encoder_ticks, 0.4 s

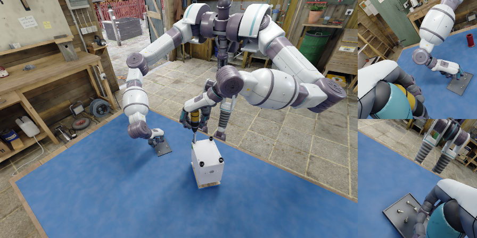R joints 77 23 -100 66 -73 87 50, 614 -100 31, 3 -1 -100, -99 16 -4, 0, tips 25 50 133, 28 67 135, 9 56 79. L joints 58 54 -46 114 78 -71 -8, 609 180 347, 0 -1 -100, -56 83 -1, 27, tips 22 -32 153, 34 -78 154, 9 -81 154. Torso joints 565. Base. Camera 1087 481 843, -60 -49 -64, -60 80 -5
2920,2308,905,2800,1222,3037,2614,0,25,50,133,28,67,135,9,56,79,2709,2663,1527,3344,2939,1242,1961,27,22,-32,153,34,-78,154,9,-81,154,565,0,0,2048

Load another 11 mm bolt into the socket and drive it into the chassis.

2923,2358,936,2884,1235,2990,2636,1,25,54,131,29,62,132,9,55,79,2710,2656,1522,3380,2919,1234,2003,11,25,-62,143,31,-64,150,8,-65,148,565,0,0,2048
